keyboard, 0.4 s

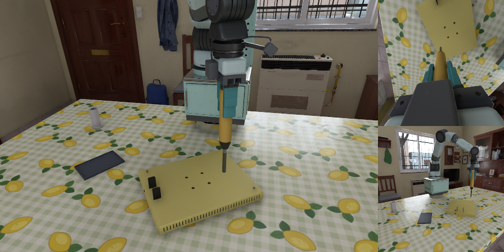R 78 235 529, 1 100 0, -17 0 99, 31. Camera 1282, -2 46 89, 100 4 0

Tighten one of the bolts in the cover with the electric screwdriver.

> d70 f6 w10 q9 x31
